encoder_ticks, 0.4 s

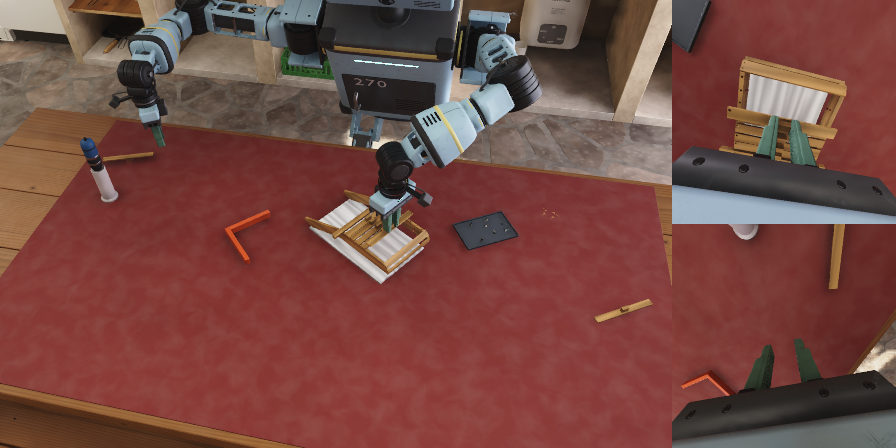R joints 106 100 -78 97 -83 86 -121, 361 -609 143, 4 8 -100, -88 -48 -8, 30. L joints 142 15 -125 89 -65 64 -63, 539 81 121, -1 0 -100, 83 -55 -1, 17. Torso joints 374. Base. Camera 1556 206 1241, -65 -17 -74, -22 97 -3
3253,3181,1161,3154,1104,3027,670,30,3660,2216,625,3056,1306,2771,1335,17,374,0,0,2048

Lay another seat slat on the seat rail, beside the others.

3213,3149,1165,2933,1081,3020,535,30,3663,2217,627,3058,1308,2774,1335,10,372,0,0,2048
